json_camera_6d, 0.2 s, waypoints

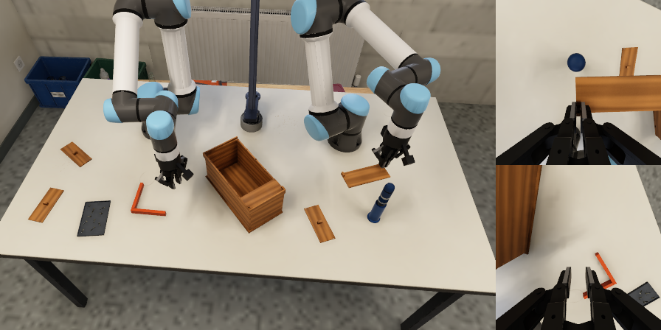R -254 56 1266, 0 63 77, -62 61 -50, 22. L 456 -13 1209, 0 63 78, -97 20 -17, 6. Camera 1197, 0 -63 -78
{"right": {"position": [-0.254, 0.056, 1.266], "rotation": [0.789, 0.475, -0.391, -0.615, 0.611, -0.498], "gripper": 0.022}, "left": {"position": [0.456, -0.013, 1.209], "rotation": [0.260, 0.753, -0.604, -0.966, 0.201, -0.166], "gripper": 0.006}}

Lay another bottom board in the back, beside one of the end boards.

{"right": {"position": [-0.306, 0.059, 1.271], "rotation": [0.812, 0.454, -0.366, -0.583, 0.626, -0.517], "gripper": 0.022}, "left": {"position": [0.405, -0.012, 1.212], "rotation": [0.293, 0.745, -0.600, -0.956, 0.221, -0.193], "gripper": 0.000}}
